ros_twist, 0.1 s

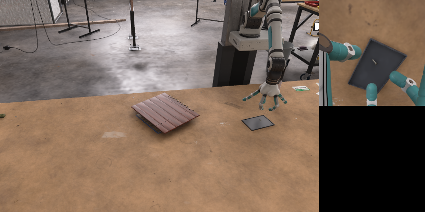R 678 -149 80, 1 0 -100, 96 -28 0, 58, tips 0 -37 139, 113 -36 129, 22 30 139, -22 30 139, -109 -35 133. Base. Camera 1744 -885 864, -82 11 -56, 14 99 0

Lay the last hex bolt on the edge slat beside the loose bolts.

twist: {linear: {x: 0.010, y: -0.003, z: -0.018}, angular: {x: 0.05, y: 0.00, z: -1.25}}
gripper: {position: 0.048}
thumb: {thumb_x: 0.000, thumb_y: 0.019, thumb_z: -0.007}
index: {index_x: 0.000, index_y: 0.000, index_z: 0.000}
middle: {middle_x: -0.013, middle_y: -0.015, middle_z: -0.007}
ring: {ring_x: 0.013, ring_y: -0.015, ring_z: -0.007}
little: {little_x: 0.000, little_y: 0.000, little_z: 0.000}
cmd_vel: {linear: {x: 0.000, y: 0.000}, angular: {z: 0.00}}
